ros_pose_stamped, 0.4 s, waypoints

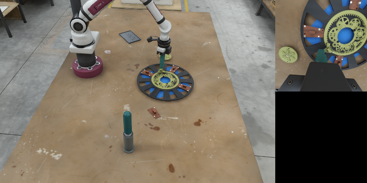R 423 34 790, 0 0 -100, -42 -91 0, 0. Camera 385 -996 1563, -7 72 -69, 100 10 0
pose: {position: {x: 0.4231, y: 0.0345, z: 0.7903}, orientation: {x: 0.977, y: -0.213, z: 0.002, w: 0.001}}
gripper: {position: 0.0000}

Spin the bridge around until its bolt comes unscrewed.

pose: {position: {x: 0.4116, y: 0.0379, z: 0.7878}, orientation: {x: 0.996, y: -0.094, z: -0.001, w: -0.002}}
